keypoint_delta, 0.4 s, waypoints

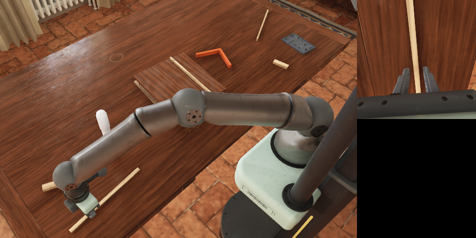R -290 932 390, 0 100 0, 75 0 -66, 27. Base. Camera 963, 0 77 63, 100 0 0

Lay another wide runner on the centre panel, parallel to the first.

R497516499
